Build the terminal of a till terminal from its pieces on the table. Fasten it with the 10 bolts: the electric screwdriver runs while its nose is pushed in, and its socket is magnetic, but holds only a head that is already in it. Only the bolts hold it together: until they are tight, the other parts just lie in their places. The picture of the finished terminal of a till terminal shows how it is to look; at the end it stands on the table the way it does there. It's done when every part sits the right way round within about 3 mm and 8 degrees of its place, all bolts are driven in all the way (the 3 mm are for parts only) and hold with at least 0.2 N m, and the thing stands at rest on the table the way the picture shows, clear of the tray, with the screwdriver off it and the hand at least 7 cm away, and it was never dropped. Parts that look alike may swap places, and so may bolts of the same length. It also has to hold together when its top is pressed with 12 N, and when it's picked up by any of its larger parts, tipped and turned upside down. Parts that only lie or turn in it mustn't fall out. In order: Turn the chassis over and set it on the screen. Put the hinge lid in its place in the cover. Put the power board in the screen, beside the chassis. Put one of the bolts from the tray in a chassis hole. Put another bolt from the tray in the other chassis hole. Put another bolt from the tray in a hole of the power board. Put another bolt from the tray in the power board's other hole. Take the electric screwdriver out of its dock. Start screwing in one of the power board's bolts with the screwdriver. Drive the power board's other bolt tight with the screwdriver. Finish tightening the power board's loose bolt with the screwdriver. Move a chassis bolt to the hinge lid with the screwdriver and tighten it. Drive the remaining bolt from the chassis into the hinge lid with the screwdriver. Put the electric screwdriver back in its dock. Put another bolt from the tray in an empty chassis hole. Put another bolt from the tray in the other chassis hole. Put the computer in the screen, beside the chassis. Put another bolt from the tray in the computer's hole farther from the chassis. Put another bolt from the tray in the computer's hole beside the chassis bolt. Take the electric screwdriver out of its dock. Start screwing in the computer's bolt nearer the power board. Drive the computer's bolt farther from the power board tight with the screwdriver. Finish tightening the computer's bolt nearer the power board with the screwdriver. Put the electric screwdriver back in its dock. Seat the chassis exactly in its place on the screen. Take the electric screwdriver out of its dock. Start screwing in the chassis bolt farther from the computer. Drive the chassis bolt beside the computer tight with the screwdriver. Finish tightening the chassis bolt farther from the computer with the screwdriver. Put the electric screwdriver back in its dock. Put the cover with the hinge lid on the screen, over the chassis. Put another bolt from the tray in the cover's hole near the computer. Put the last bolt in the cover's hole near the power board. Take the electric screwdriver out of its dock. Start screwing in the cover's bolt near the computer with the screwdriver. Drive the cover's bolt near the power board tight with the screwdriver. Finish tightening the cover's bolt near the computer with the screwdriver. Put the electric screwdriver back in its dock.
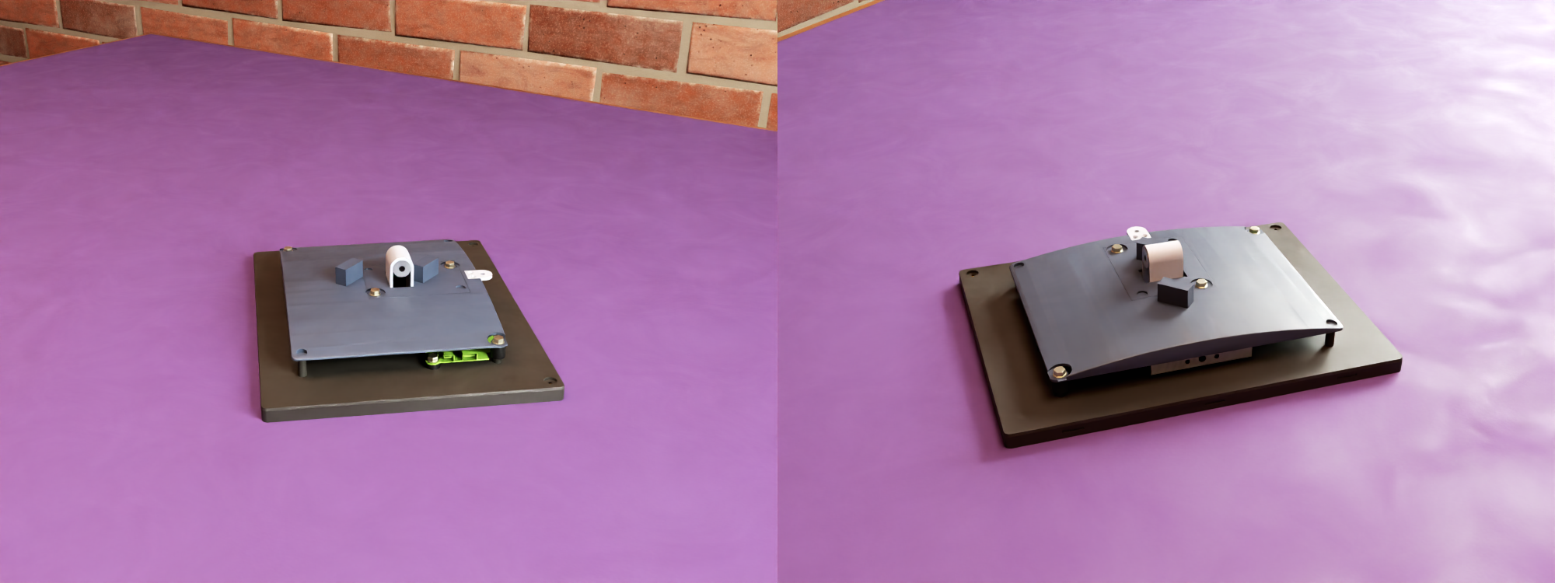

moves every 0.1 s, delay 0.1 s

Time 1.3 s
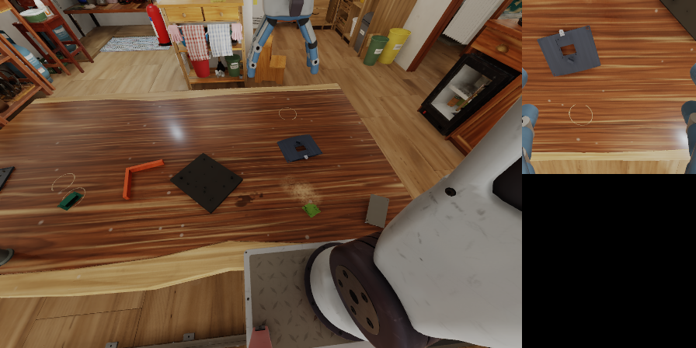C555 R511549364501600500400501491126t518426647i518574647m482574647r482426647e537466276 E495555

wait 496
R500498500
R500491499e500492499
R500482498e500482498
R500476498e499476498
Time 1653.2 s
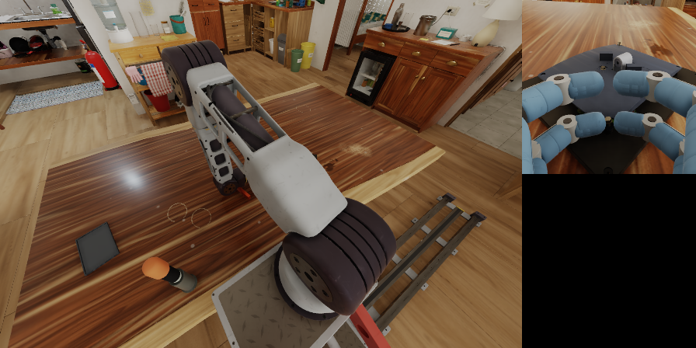C550 R517641385584514552553493416006t518489631i518511631m482511631r482489631e464538353 E466550

hold
hold
hold
R500497500
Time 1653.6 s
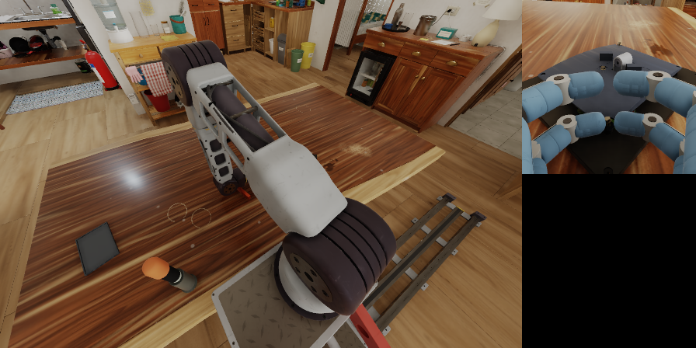C550 R517641385584514552553493416006t518489631i518511631m482511631r482489631e464538353 E466550

R500494499
R501492499
R500491500
R500491501
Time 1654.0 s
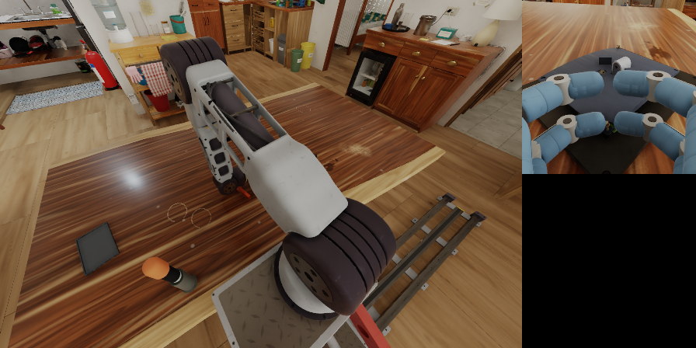C550 R518638385584514552553493416006t518489631i518511631m482511631r482489631e465534352 E466550

R500492500
R500494500
hold
hold
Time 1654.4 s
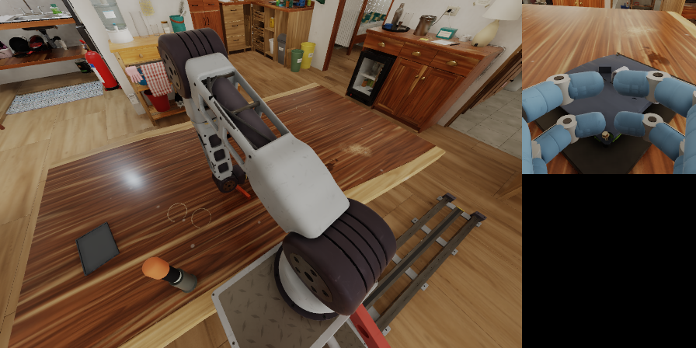C550 R517635385584514552553493416006t518489631i518511631m482511631r482489631e466532351 E466550

hold
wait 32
Rt500494506i500506506m500506506r500494506
Rt500476515i500524515m500524515r500476515
Rt500454517i500546517m500546517r500453517
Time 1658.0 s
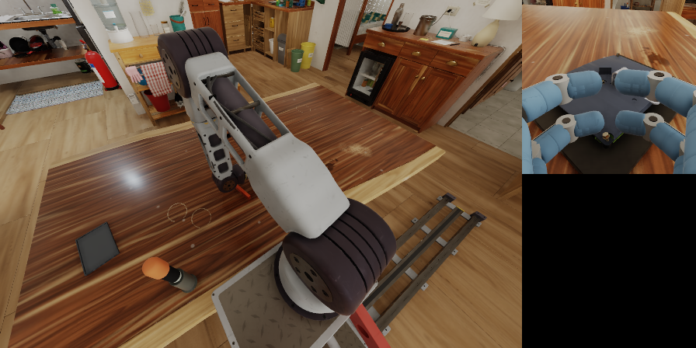C550 R517635385584514552553493416022t518481638i518519638m482519638r482482638e466532351 E466550

Rt500447509i500554509m500554509r500446509
Rt500464501r500461501
Rt500481497i500521497m500521497r500479497
hold
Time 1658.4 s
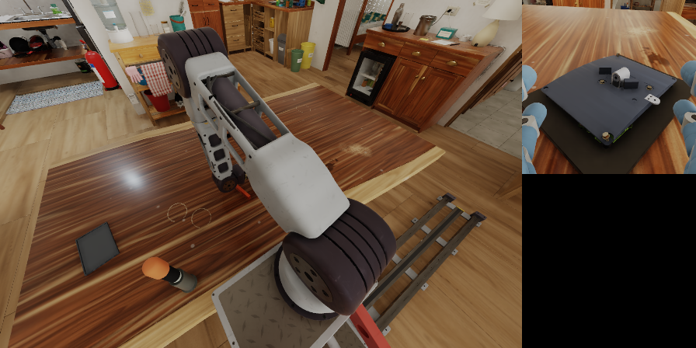C550 R517635385584514552553493416126t518429647i518571647m482571647r482429647e466532351 E466550

hold
hold
hold
hold
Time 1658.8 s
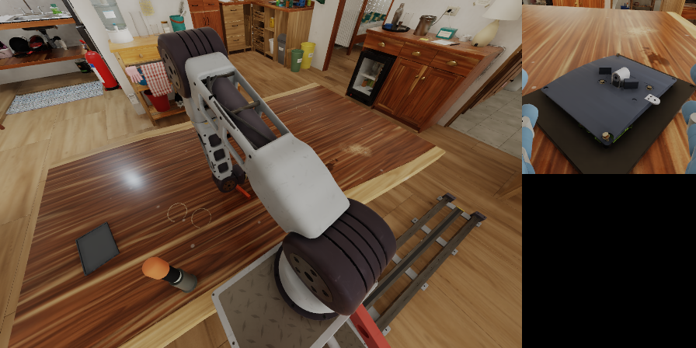C550 R517635385584514552553493416126t518426646i518574647m482574647r482426647e466532351 E466550

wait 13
Rt500502500i500499500m500499500r500501500
R500495501t500505500i500495500m500495500r500505500
R500488500501501501500t500508500i500492500m500492500r500508500
R500477499503502504500t500510500i500490500m500490500r500510500
R501465499505503506500t500510500i500490500m500490500r500510500
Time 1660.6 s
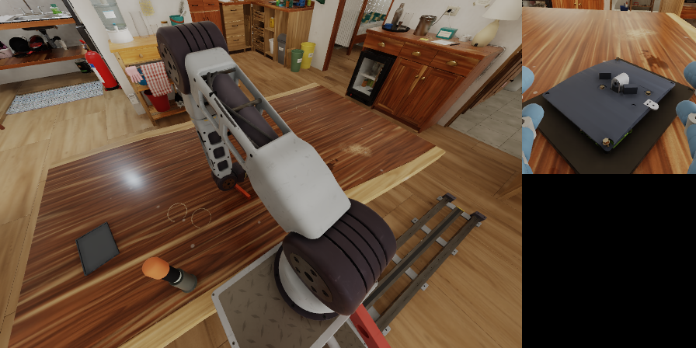C550 R517630385584515551552496415115t518435647i518565647m482566647r482434647e467527350 E466550

R500454500508504509500t500508500i500490500m500490500r500510500
R498448501510506512500t500506500i500489500m500490500r500510500
R498445501511507514500t500505500i500489500m500489500r500511500
R499445501511508516500t500505500i500489500m500489500r500511500
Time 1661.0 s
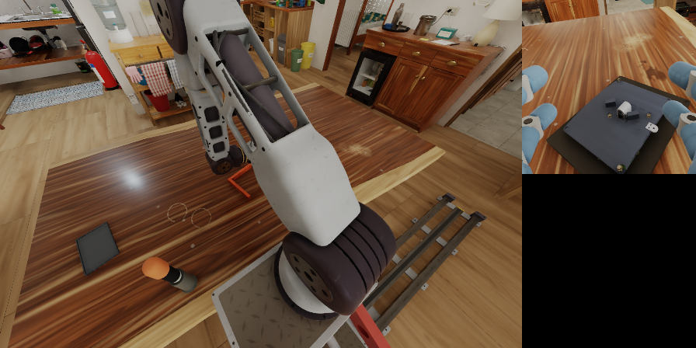C550 R517610385585522547545515412092t518444647i518552647m482553647r482447647e477504339 E466550

R497446496511508517500t500507500i500489500m500489500r500511500
R493448490510509517500t500508500i500488500m500489500r500511500
R485455481510509517500t500508500i500488500m500488500r500511500
R479463474510509517500t500508500i500495500m500490500r500510500
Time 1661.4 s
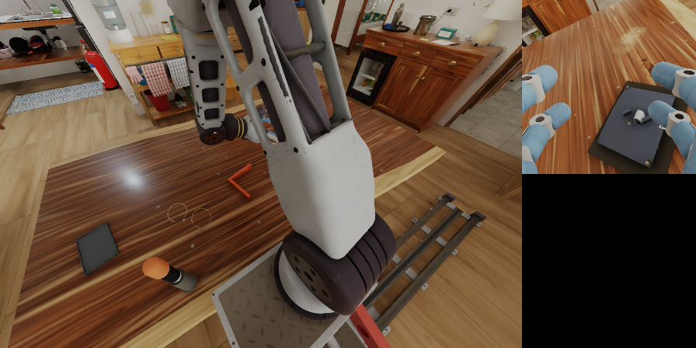C550 R514589381583537542527538412070t518453647i518539647m482540647r482460647e491483320 E466550

R474474465509509518500t500508500i500495500m500495500r500505500
R473485459508509518500t500508500i500496500m500497500r500504500
R472493455507509518500t500505500
R472498455506510519500t500505500i500498500
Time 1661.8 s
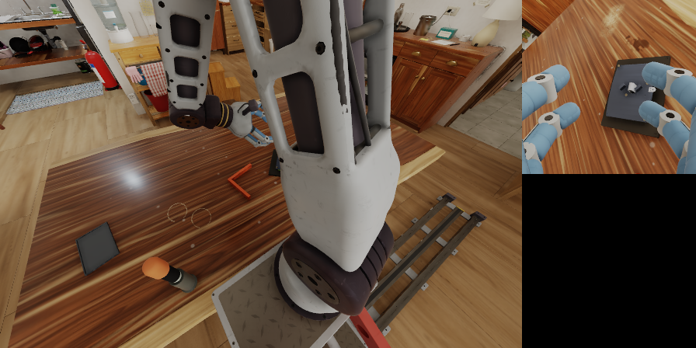C550 R504582367577551538508552415056t518462647i518534647m482534647r482466647e496475306 E466550

R472499455505510519500t500502499i500497499m500497499r500503499
R472500455504511519500t500507499i500490498m500489498r500510498
R472500454503511519500t500502500i500501500m500500499r500499500
R472501454502511520500i500503501m500502501r500497501
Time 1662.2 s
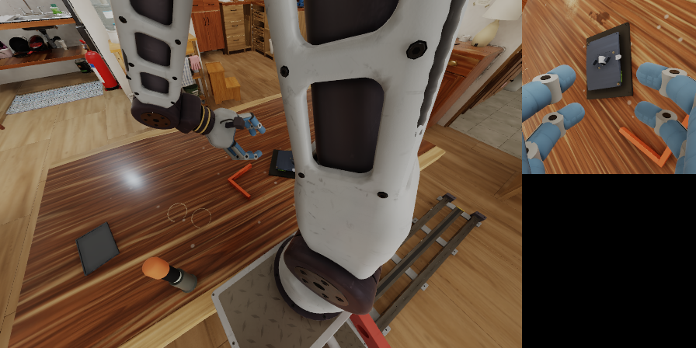C550 R491582345564570532477557421044t518468646i518528646m482528646r482472646e505469290 E466550

R472501454501511520500i500505501m500505501r500495501
R472501454500511519500
R471500454499512519500
R471500454498512519500
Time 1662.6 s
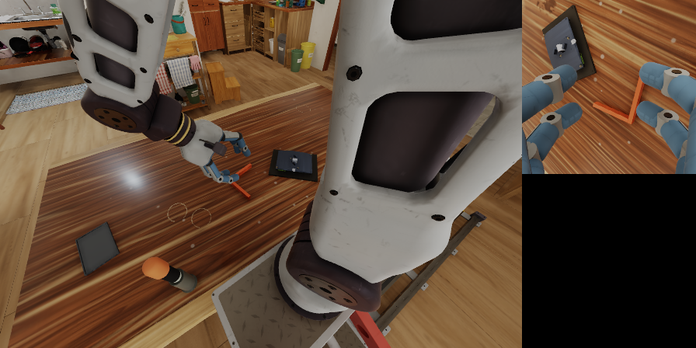C550 R478582326547585525451548428050t518467647i518533647m482532647r482467647e514467281 E466550

R470499455497512518500
R469499455496512518500
R469498456495512518500
R470498456493512517500
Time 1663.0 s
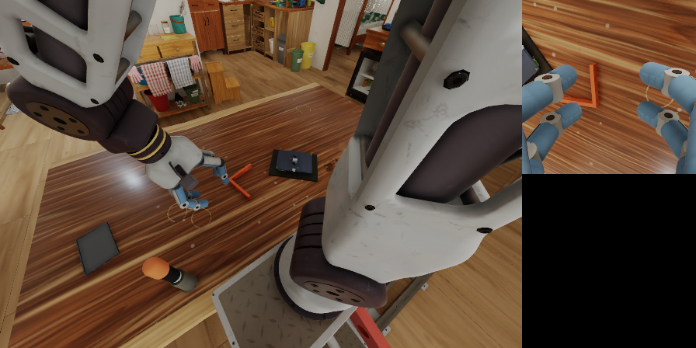C550 R467582309529594516431532435050t518467647i518533647m482533647r482467647e520466277 E466550

R470499457493511516500
R470500458493510514500
R471502457493508511500
R471506456494506508500
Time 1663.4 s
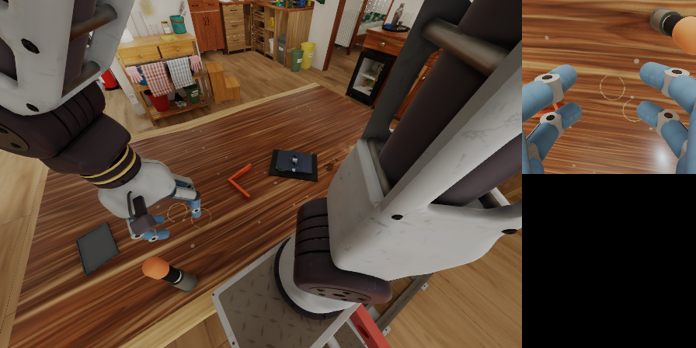C550 R452582289508600504417509445050t518467647i518533647m482533647r482467647e524466275 E466550

R473511459496503505500
R476515465
R484517478499501501500
R494516491
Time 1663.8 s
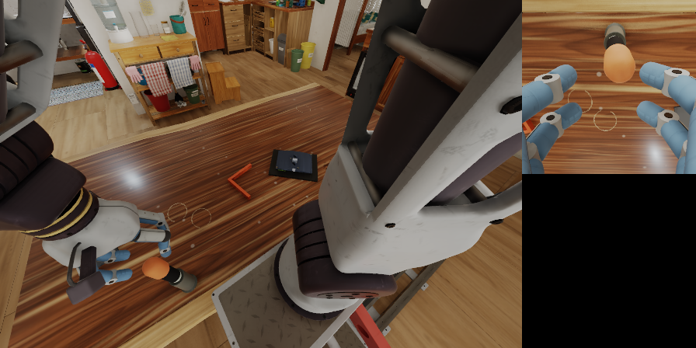C550 R443587275504600501415504448050t518467647i518533647m482533647r482467647e515466275 E466550

R500511498
R500505500
hold
hold
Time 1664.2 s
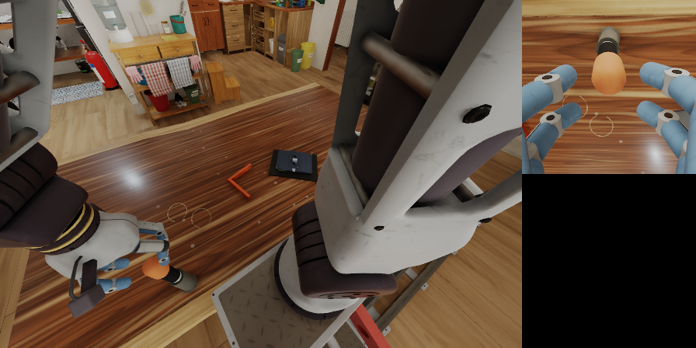C550 R442589274503600500414503448050t518467647i518533647m482533647r482467647e513467275 E466550

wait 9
R500501500
R501507500
R502514499
R503525499500500499500
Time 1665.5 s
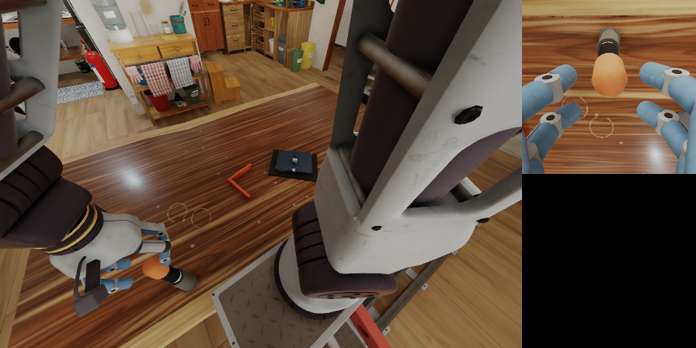C550 R443592274503600500414503448050t518467647i518533647m482533647r482467647e511467275 E466550

R504533499
R502539500
R501538500
R500533500
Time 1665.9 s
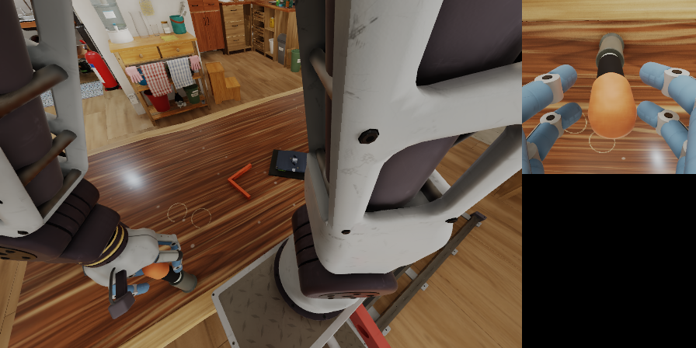C550 R444605274505600500415504448050t518467647i518533647m482533647r482467647e502469274 E466550

R501526500500500500500
R501518500
R500510501
R499504500
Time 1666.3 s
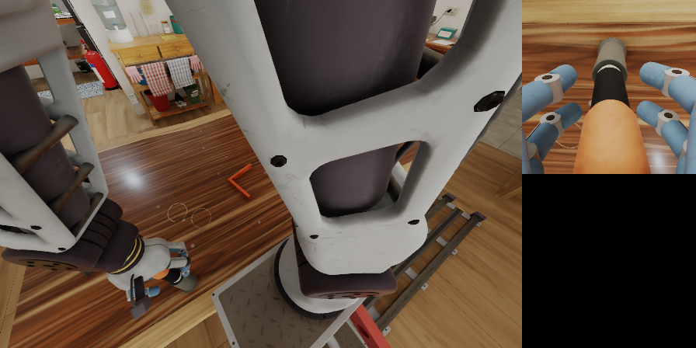C550 R444616274505600500415504448050t518467647i518533647m482533647r482467647e491472274 E466550

R500501500
hold
hold
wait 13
R500502500
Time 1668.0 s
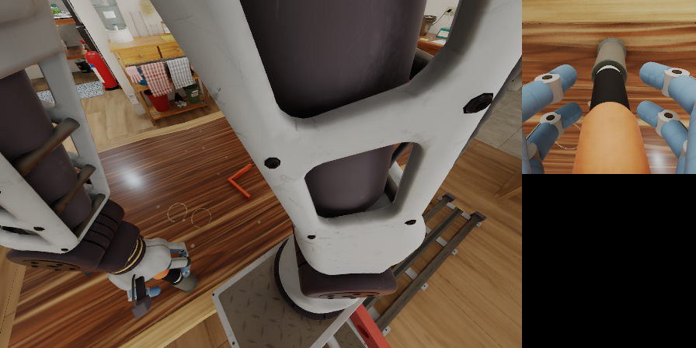C550 R444616274505600500415504448050t518467647i518533647m482533647r482467647e490472274 E466550

R500505501e499504501
R500506501
R500505500e501506501
hold
